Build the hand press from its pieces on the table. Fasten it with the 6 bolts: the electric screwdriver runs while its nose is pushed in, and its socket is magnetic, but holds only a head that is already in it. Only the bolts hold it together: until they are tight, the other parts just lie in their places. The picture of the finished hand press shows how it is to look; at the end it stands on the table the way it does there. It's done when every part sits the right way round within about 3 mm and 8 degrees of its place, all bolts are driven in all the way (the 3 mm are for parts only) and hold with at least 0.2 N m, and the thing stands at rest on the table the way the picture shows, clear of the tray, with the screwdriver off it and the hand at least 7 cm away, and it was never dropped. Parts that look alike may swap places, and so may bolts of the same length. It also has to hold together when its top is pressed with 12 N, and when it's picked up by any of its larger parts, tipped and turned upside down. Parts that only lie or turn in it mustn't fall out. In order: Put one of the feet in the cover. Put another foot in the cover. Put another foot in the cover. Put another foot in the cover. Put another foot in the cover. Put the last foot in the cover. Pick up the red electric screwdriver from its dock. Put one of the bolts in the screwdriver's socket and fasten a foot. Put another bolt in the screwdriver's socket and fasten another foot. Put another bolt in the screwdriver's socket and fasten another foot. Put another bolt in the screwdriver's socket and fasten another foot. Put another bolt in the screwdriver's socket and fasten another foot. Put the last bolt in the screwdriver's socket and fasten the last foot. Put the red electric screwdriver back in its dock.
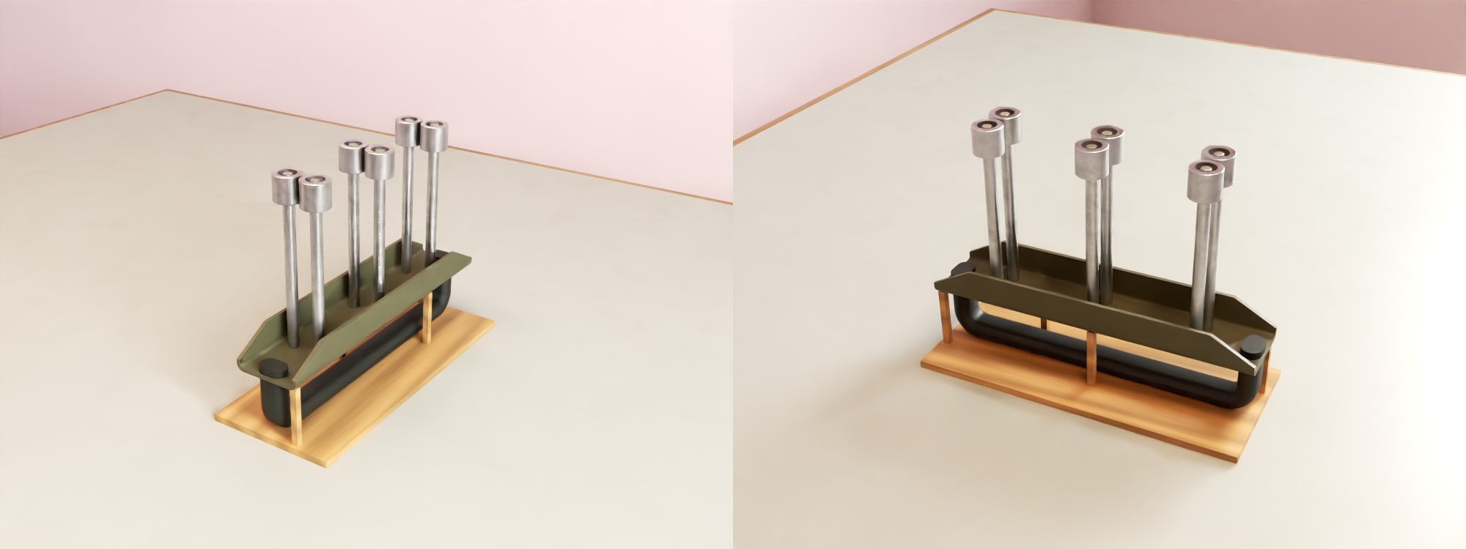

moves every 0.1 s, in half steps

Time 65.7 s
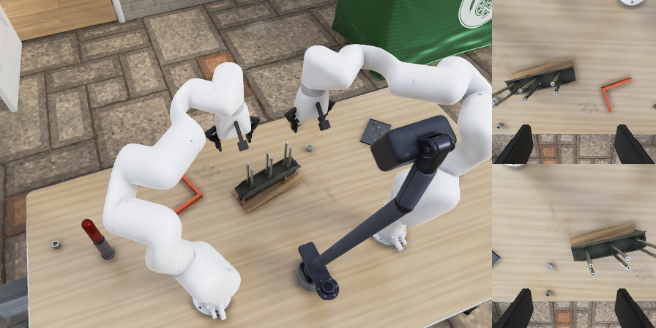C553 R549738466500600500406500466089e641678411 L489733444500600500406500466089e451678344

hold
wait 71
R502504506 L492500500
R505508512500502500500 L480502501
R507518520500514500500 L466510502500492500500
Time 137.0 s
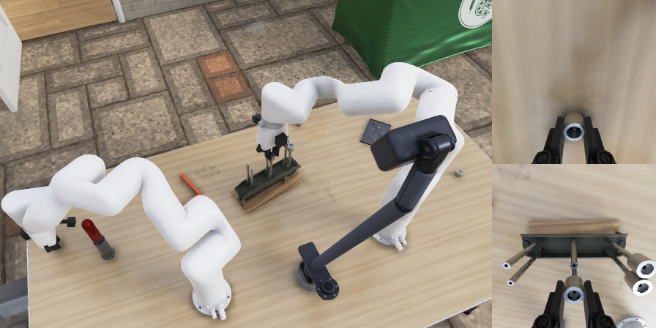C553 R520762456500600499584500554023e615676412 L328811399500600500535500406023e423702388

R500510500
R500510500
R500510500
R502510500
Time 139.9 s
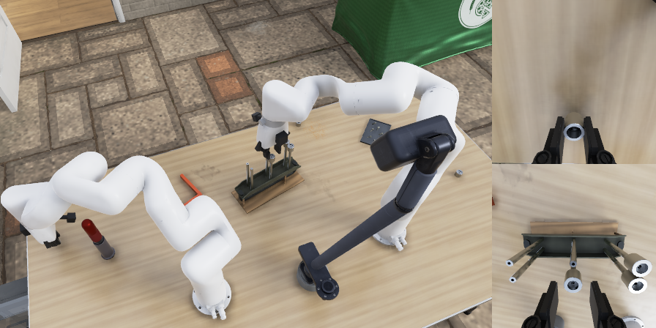C553 R520760457500600500583501556038e615676412 L331806402500600501535501406023e426699388

R508470544500458500500 L563466565
R511474558500438498504 L571470571
R513480567500422498500 L576472574e556470505
R514484573500414500500 L580472572
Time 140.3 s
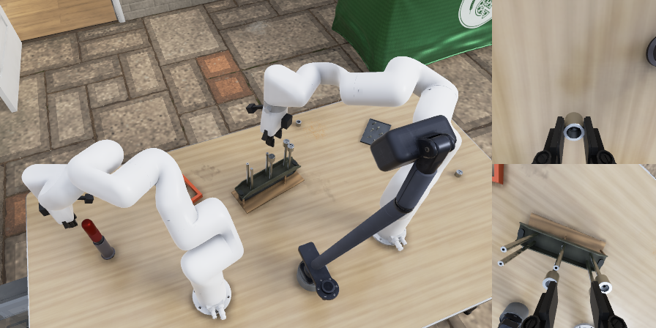C553 R522754469500600500551500586042e614677415 L345799417500600501535501406023e438692388

R511490572500416500500 L586472574
R505496556500430502500 L583476566
R504500542500450508500 L587478566
R502504534499460524500 L589480564500500496500
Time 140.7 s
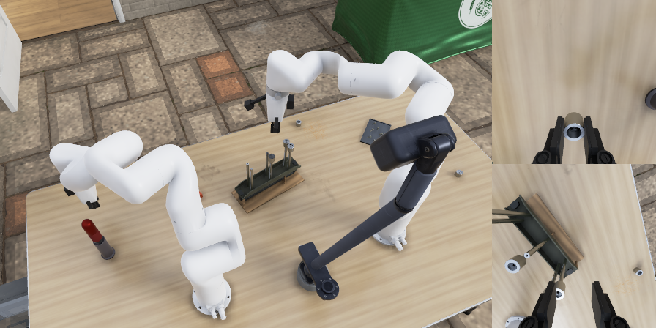C553 R524753481497600499501501600042e612677419 L364794432500600501535500406023e448686386

R498504534496458546500 L587478564504500490500
R498508538491460565500 L587480560505500484500
R498512538484466575500 L591478558509500478500
R496516536478476579500 L595478558511500471500
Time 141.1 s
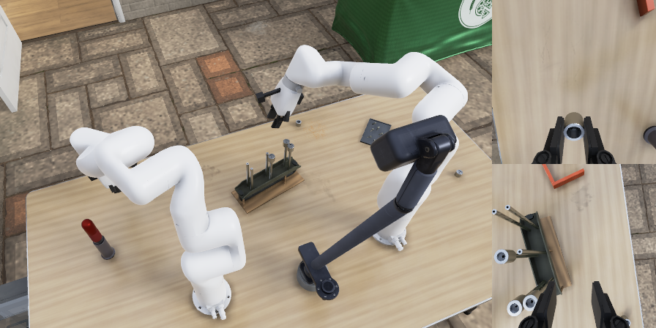C553 R523754489459590486472502596042e616677418 L383789445510599504535501406023e453683383

R492518534476488583500 L595478556510500467500e508500504
R489526527472496585500 L597480555512500463500
R487530523468500588500 L599480553514500461500
R487534521468502586500 L601480551516500459500
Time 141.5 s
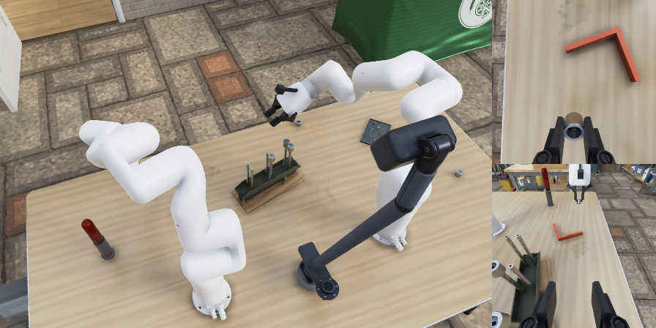C553 R521758494421553470465500594042e612679430 L402785456531594512535500406023e454683383

R487532513474502577500 L601478551516500459500
R486530507479502561500 L600478547516500459500
R490528502486502535500 L600478545516500457500
R492518500493502516500 L604480545516500455500
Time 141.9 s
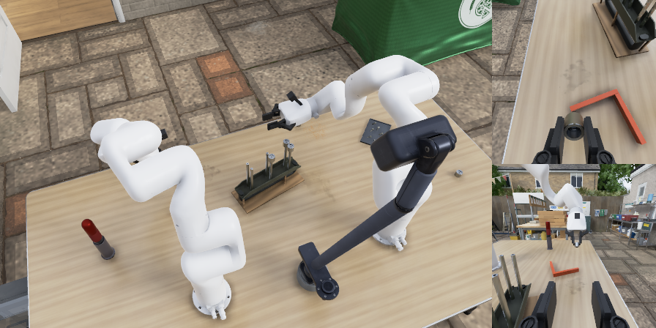C553 R519765497406504466466500594042e607689449 L424780467557579521535500406023e454684384

L600480541516500455500
R500504498498500502500 L602480539516500455500
L604480539516500457500
L606482537516498457500
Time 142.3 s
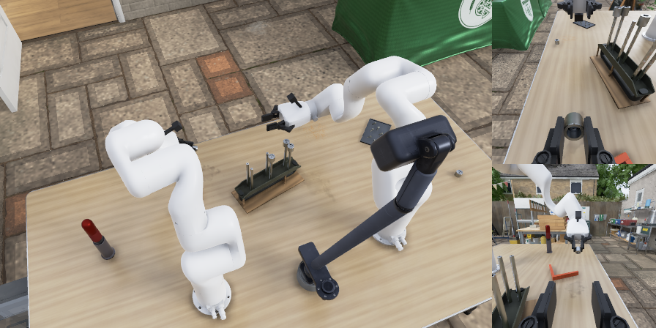C553 R518767497406500466466500594042e606690451 L449775477581551529534500406023e453686387

L608480535516498459500
L604480533514498461500e509512524
L608480531514500463500
L607482527512498465500
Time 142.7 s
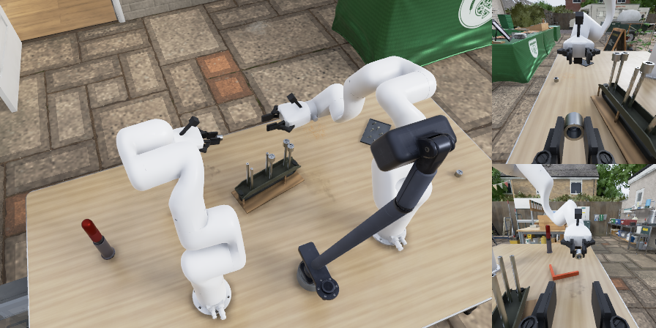C553 R518767497406500466466500594042e606690451 L473771484592523533534500406023e454688392

L605484525512498467500
L601486523511498471500
L589490518507498480500
L571490517505498488500
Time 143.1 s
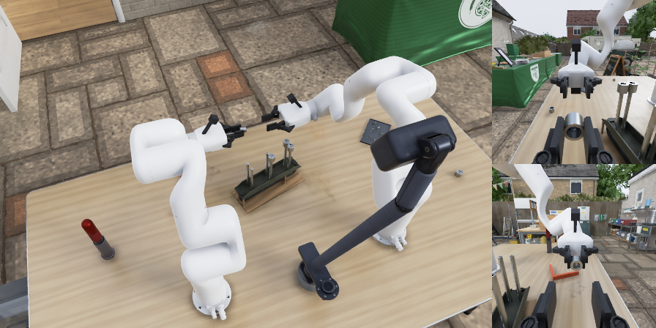C553 R518767497406500466466500594042e606690451 L494768489594502535535500406023e457690396

L551496512
L528500509
L514500503500500500500
hold
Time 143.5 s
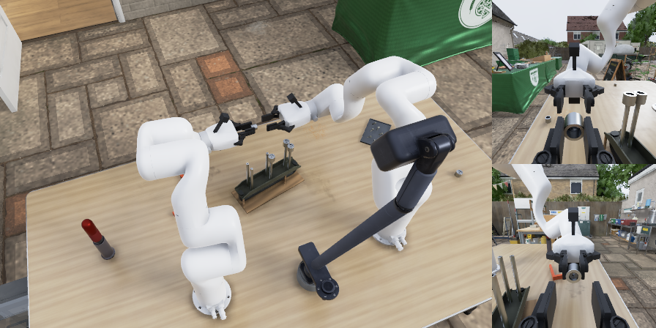C553 R518767497406500466466500594042e606690451 L502767491594500535535500406023e459691397

hold
hold
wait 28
R498500500
R488502497
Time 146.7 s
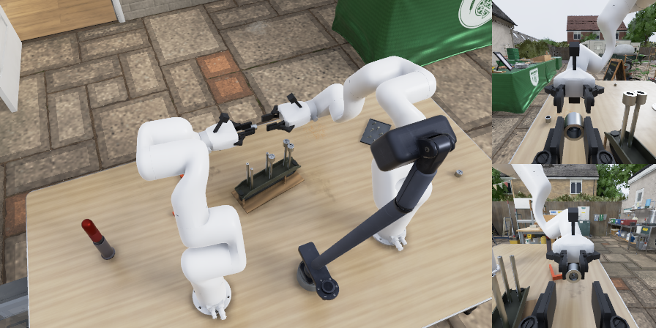C553 R518767497406500466466500594042e606690451 L502767491594500535535500406023e459691397

R476504491
R465502486
R465500488
R471500489
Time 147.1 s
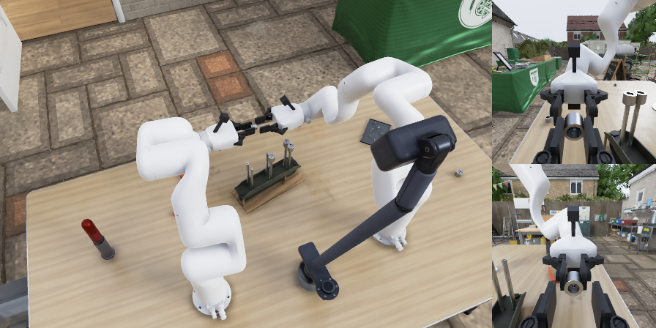C553 R511767494406500466466500594042e604691451 L502767491594500535535500406023e459691397

R480500491
R488500497
hold
R500500500
R500498500500500500460
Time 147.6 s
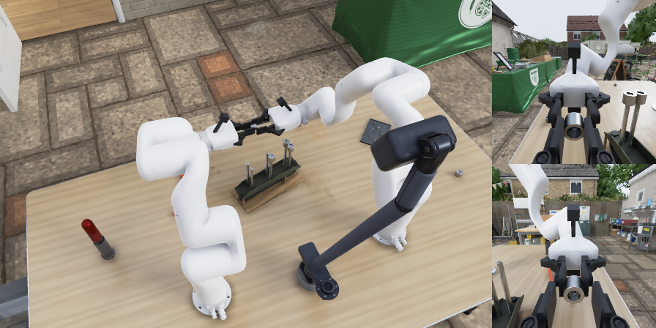C553 R509768494406500466466500594042e603691450 L502767491594500535535500406023e459691397

R500500500500500500460
R500500500500500500460
hold
R500500500500500500465
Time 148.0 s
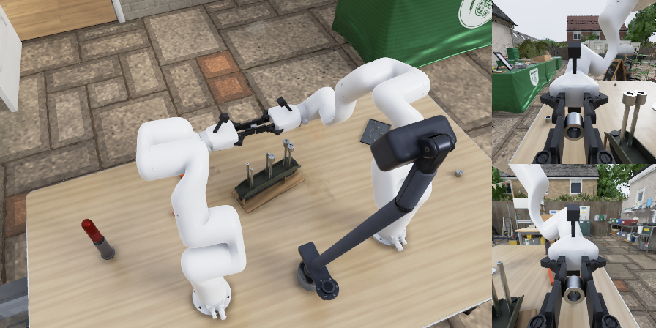C553 R508767494406500466466500594026e603691450 L502767491594500535535500406023e459691397

hold
hold
hold
hold
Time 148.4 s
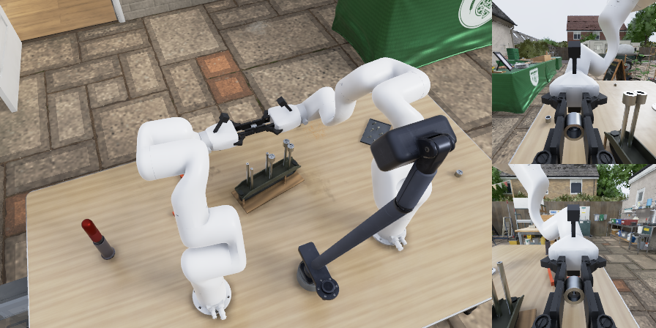C553 R508767494406500466466500594023e603691450 L502767491594500535535500406023e459691397

hold
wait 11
L500498500500500500519
hold
L500500500
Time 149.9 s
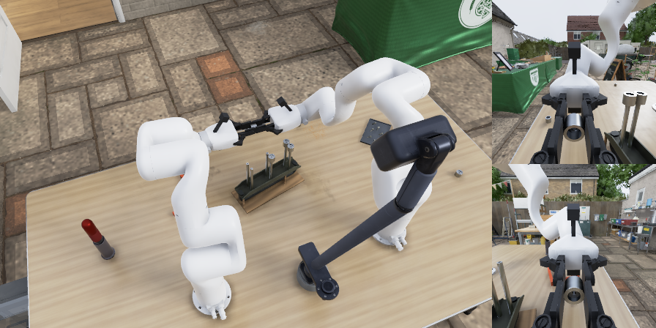C553 R509768494406500466466500594023e603691450 L502767491594500535535500406031e459690397

hold
hold
hold
R504498502 L496500498
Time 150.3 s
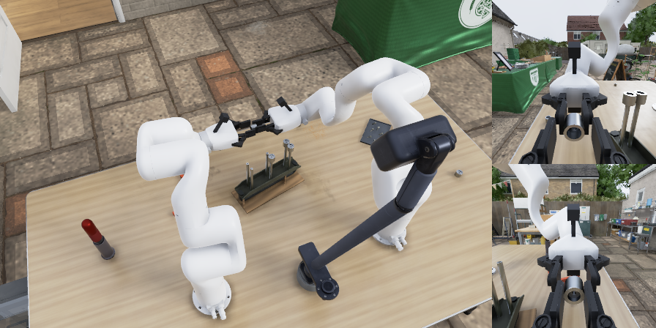C553 R509768494406500466466500594023e603691450 L502767491594500535535500406042e459691397

R514498505 L484500495
R520496507502500496500 L465500488
R516486505503500488500 L443500481
R508476500509498474500 L443500481
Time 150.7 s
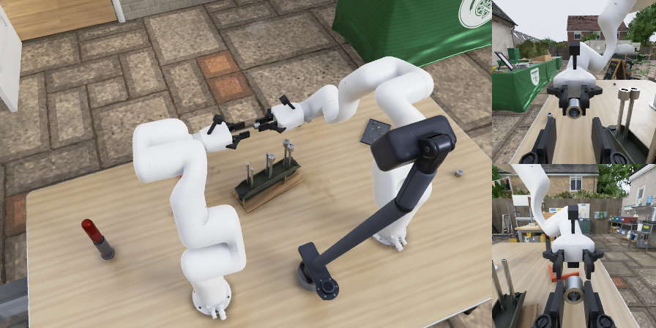C553 R512766495406504466466500594023e605689448 L495767488594500535535500406042e457690396

R508472496518498451500 L463500488
R512470495525500431500 L494500496
R512468491530500418500 L514500505
R514470489532502414500 L520500509
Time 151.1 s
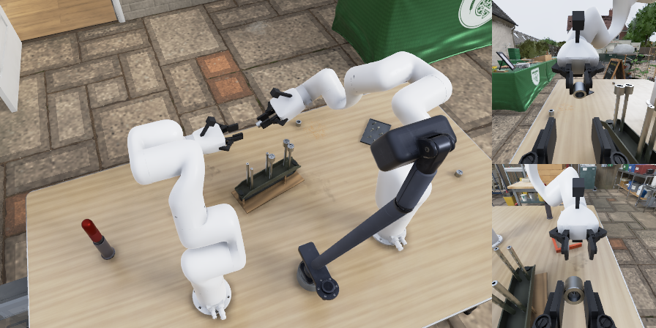C553 R514760493419550469465501594023e610680430 L491767487594500535535500406042e455690396

R511472487530504418500 L516500505
R509474484526510423500
R507478480522520423500
R507480476518532425500
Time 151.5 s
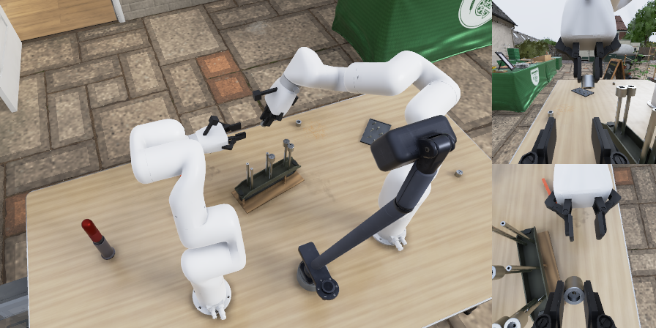C553 R516756490453587485471501596023e613677421 L493767488594500535535500406042e456690396

R507484472513538429500
R507486472507540442500
R505490470502542462500
R502492468501548482500
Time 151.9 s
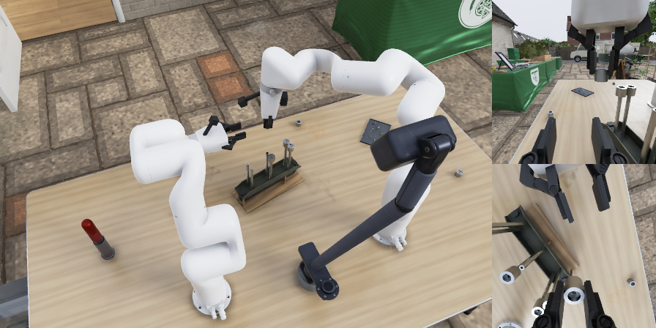C553 R518752483497600500504501600023e607679423 L493767488594500535535500406042e456690396

R500498456500562492500
R497502440498578498500 L500498500
R497506436500586500500
R497510438500584500500
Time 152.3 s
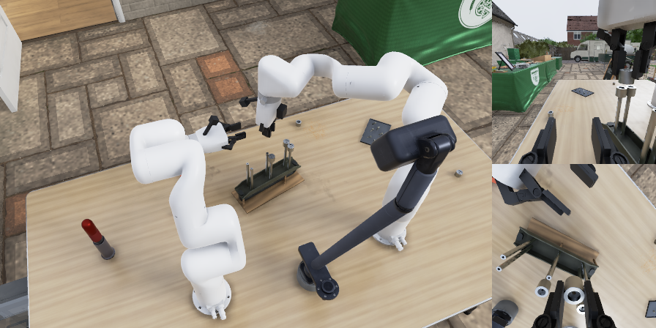C553 R518752474500600500548500588023e610677419 L493767488594500535535500406042e456690396

R495516440498568500500
R496518454500550500500
R499518474500528500500
R497514484500512500500
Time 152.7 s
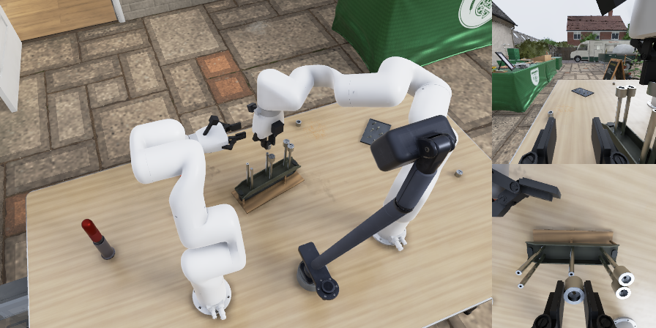C553 R517756462500600500583500556023e612677416 L493767488594500535535500406042e456690396

R500508494
hold
hold
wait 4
R500500500500502500500
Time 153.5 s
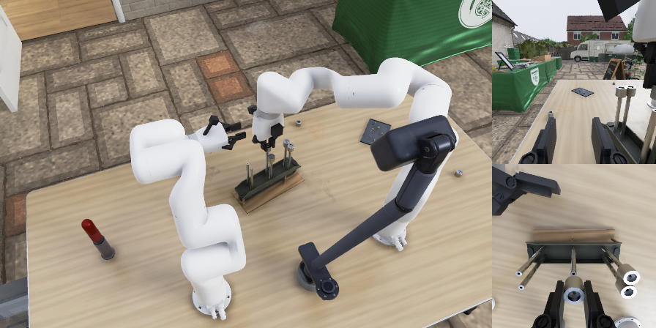C553 R517757462500600500584500555023e612677416 L493767488594500535535500406042e456690396

hold
hold
hold
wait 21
R498504500
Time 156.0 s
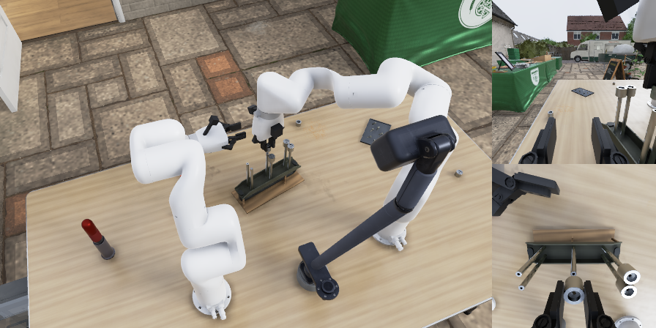C553 R517757462500600500584500554023e612677416 L493767488594500535535500406042e456690396

R498508500
R498512500
R498510500
R500512500
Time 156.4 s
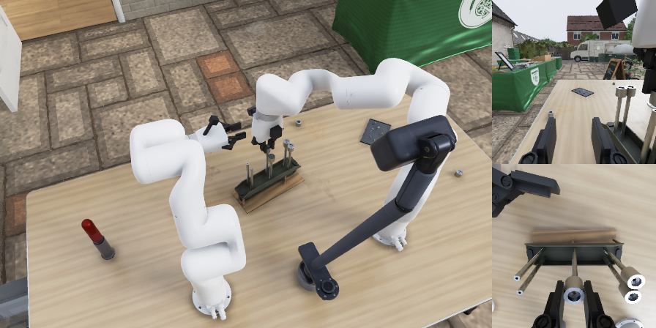C553 R516759462500600500584500554023e611677416 L493767488594500535535500406042e456690396

R502512500
R502512500
R500510500
R500508500
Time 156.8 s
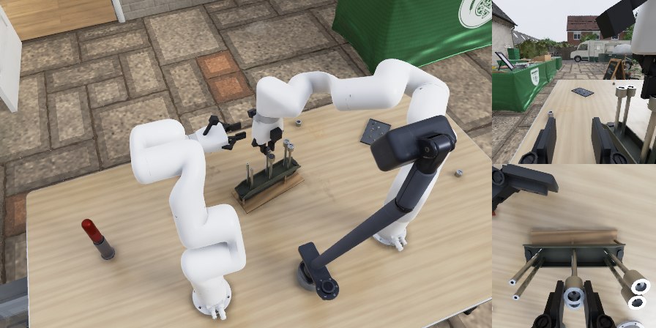C553 R517761462500600500584500554023e611677416 L493767488594500535535500406042e456690396

R500510500
R500510500
R500510500
R500510500
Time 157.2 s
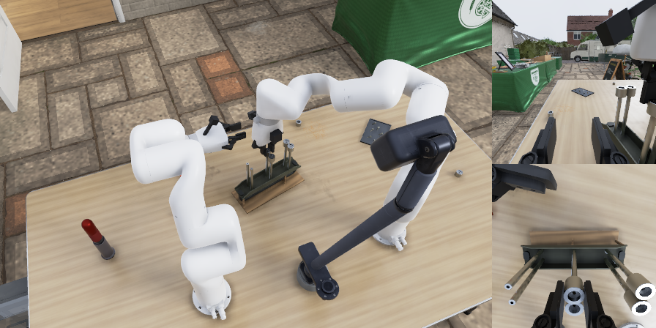C553 R517763462500600500584500554023e610677417 L493767488594500535535500406042e456690396

R500510500
R500508500
R500504500
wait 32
R500502500500500500515
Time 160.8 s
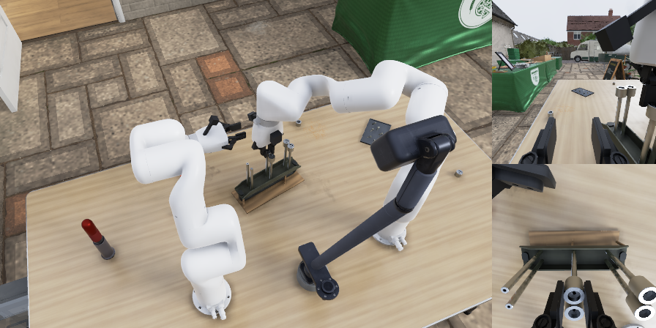C553 R517765462500600500584500554023e610677417 L493767488594500535535500406042e456690396

hold
hold
hold
hold
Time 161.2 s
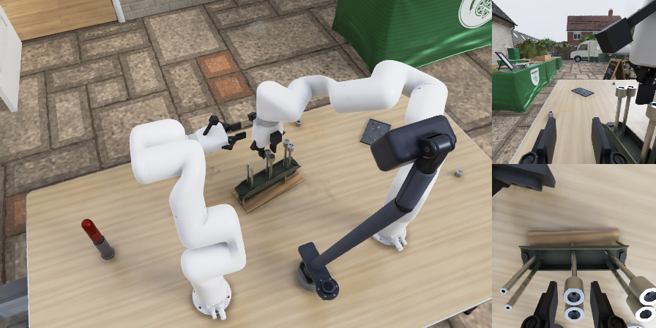C553 R517765462500600500584500554038e610677417 L493767488594500535535500406042e456690396

hold
R500492500
R500480500
R502468510
